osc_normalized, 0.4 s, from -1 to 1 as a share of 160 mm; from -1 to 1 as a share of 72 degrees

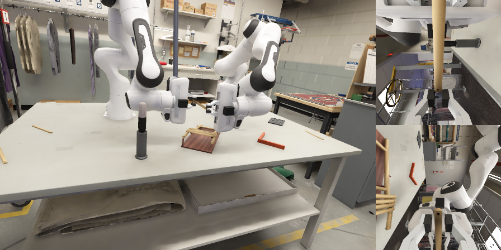R 479 -72 205, 1 100 0, -1 0 100, 20. L 605 -55 207, -1 -100 -5, 1 5 -100, 10. Camera 1292 -425 406, -87 36 -33, 35 93 10

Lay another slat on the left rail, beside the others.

[0.004, -0.217, 0.003, -0.070, 0.003, -0.001, 0.51, -0.011, 0.061, -0.005, 0.005, 0.005, -0.005, 0.81]
